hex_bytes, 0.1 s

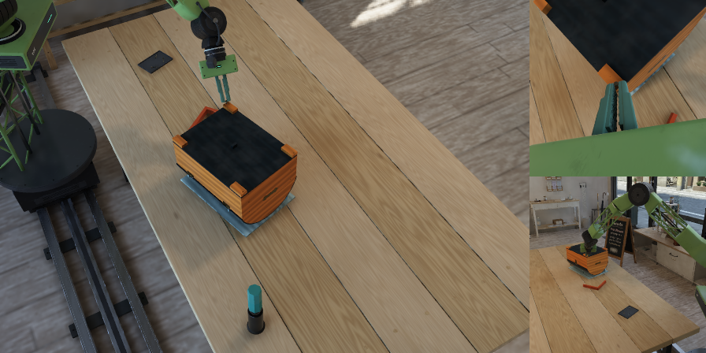R -125 1164 1245, 20 76 -61, -97 8 -23, 6. Base. Camera 1368, -1 77 63, 100 1 0

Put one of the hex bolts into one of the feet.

800800800800800800CB8800800800
